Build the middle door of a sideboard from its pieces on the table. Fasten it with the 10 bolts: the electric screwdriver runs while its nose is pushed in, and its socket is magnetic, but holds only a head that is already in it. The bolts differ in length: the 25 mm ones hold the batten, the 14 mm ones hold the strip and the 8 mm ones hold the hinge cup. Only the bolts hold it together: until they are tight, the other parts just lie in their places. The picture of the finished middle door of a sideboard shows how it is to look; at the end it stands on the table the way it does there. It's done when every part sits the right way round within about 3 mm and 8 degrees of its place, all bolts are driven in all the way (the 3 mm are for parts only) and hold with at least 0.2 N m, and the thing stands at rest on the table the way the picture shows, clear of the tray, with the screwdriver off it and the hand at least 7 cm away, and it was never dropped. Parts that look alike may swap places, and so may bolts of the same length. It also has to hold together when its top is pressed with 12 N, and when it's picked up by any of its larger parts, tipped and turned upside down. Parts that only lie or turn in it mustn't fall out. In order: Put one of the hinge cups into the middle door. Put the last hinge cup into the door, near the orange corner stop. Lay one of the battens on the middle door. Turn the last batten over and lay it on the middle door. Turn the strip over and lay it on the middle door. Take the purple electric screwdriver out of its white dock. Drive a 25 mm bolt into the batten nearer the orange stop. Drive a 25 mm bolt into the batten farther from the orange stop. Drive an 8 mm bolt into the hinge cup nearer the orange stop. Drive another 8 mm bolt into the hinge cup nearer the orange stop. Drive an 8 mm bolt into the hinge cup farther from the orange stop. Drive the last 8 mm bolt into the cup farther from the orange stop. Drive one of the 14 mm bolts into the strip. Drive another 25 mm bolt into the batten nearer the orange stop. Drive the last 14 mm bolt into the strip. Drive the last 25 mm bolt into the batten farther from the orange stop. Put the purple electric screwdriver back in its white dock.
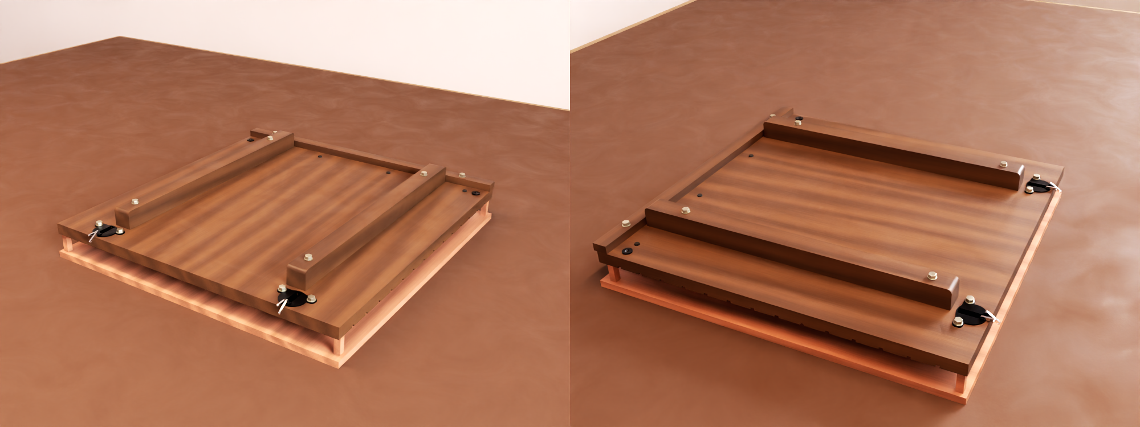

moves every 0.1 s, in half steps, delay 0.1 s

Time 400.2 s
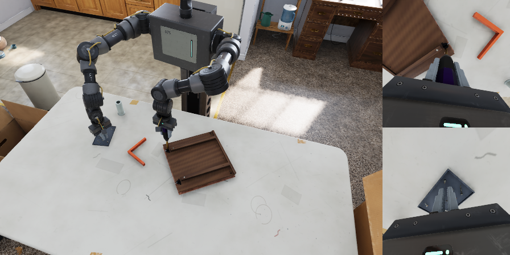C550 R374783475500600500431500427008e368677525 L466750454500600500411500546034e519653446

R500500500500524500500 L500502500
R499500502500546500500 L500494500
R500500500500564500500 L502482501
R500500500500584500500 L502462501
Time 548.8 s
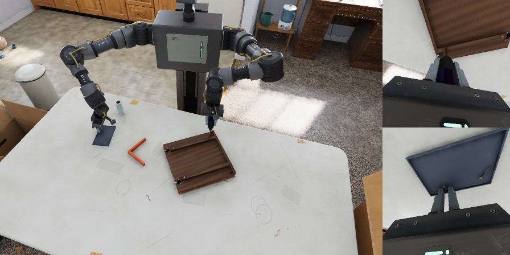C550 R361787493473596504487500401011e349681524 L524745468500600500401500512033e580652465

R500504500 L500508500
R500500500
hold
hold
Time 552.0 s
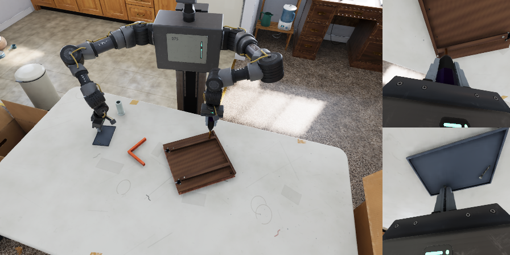C550 R361786493473596504487500401002e348681524 L524746468500600500401500512033e579653465

R507438499501500498500 L500484500
R523432493499500493500 L499466502
R542440491499500484500 L491446500e492444514
R566458486498500475500 L476438500e475430517
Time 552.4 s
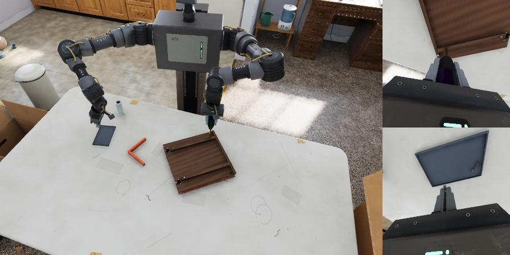C550 R363775492475597503487500401002e346674527 L524743468500600500401500512033e580650466

R588476481497500468500 L454440499
R603488477496500461500 L435450497
R607494472495500458500 L420460492
R607496474495500458500e502508496 L411468492
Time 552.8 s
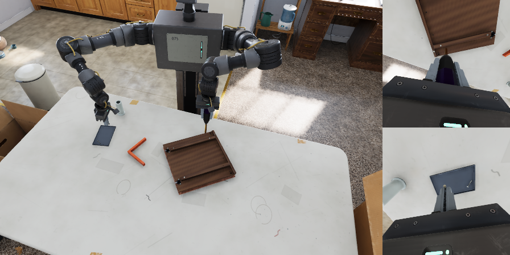C550 R380768488496600501487500401002e346672527 L516731468500600500401500512033e572639468

R604494475494500460500 L405468492
R608492475493500457500 L402468493e408480513
R613492475493500457500 L402468493
R613490475494500455500e507526490 L404472493
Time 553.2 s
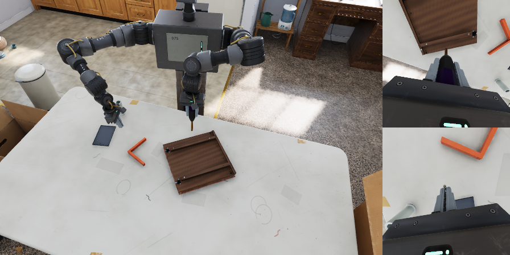C550 R402767483525597497487501401002e347675526 L496725466501600500401500512033e554635469

R611488474493500457500 L413476493
R607490472493500457500 L432488495
R604492475494500460500 L455498497
R605486473495502458500 L475502497
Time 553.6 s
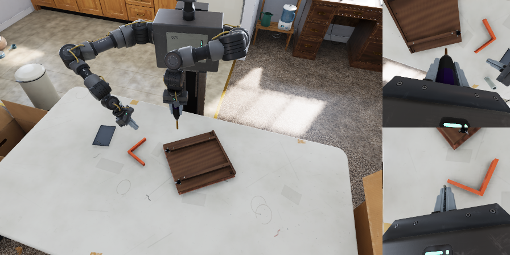C550 R425765478552585494488501401002e349681523 L478720464501600500401501512033e537633472

R609486473493502457500 L489504499
R609486473493500457500e522550477
R611486474493500457500
R609484473493502457500
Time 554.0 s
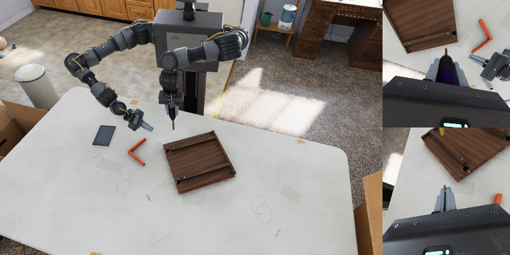C550 R447762472575566491488501401002e353690519 L475721464500600500401500512033e533634473

R605482473493502457500
R591486478495502463500
R574490483496502470500
R552494488497502479500
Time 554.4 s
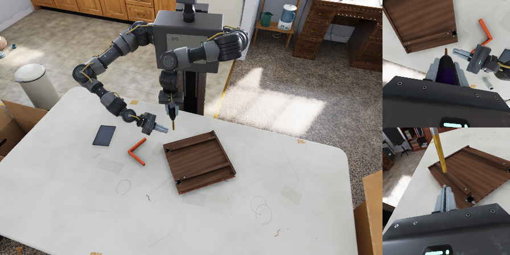C550 R468758467590541489488501401002e361703513 L475721464500600500401500512033e533634473

R534496493498500486500
R516498499
hold
R500500500498502499500
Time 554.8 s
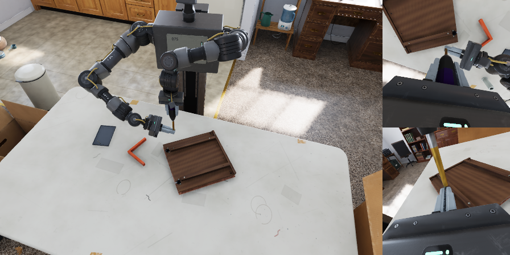C550 R476757465594531489488501401002e366709512 L475721464500600500401500512033e533634473

R500500500
R500500500500500500500
hold
hold
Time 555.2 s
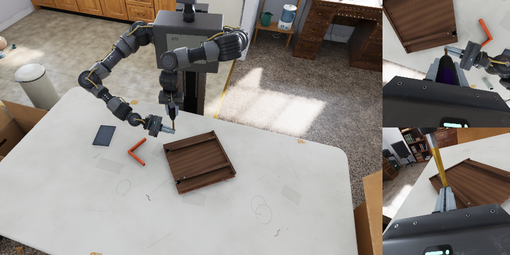C550 R476757465594531488487500401002e365710512 L475721464500600500401500512033e533634473

hold
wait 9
L502498501
L505498504
L506498505
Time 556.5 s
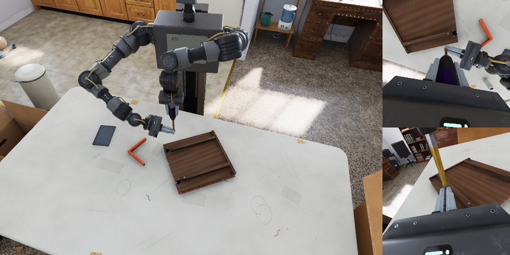C550 R476757465594531488488500401002e365710512 L475721464500600500401500512033e534634473

R502498501 L507500503
L505504502
L502508501
R500500500499500497500 L500510500
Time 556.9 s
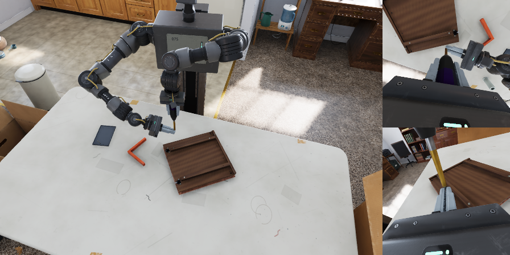C550 R476757465594531488488500401002e365710512 L476722465500600500401500512033e535635473

R500498500499500493500 L500510500
R502498501497500483500 L500510500
R504496502496500474500 L502510501
R504496502496500470500 L499508502
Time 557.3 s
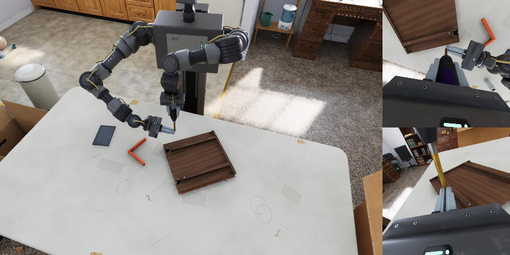C550 R476758465596524488488500401003e366712513 L476724465500600500401500512033e534636472

R503494499495500472506 L499506502
R503494499496500476500 L500504500
R502496501497500483500 L500504500
R502496501498500490500 L502504501
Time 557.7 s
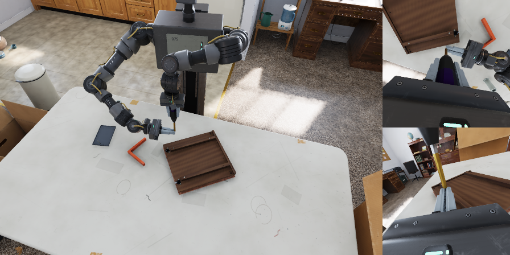C550 R477758465599506488488500401002e368720516 L476725465500600500401500512033e534637472

hold
hold
L499500502
L499496502
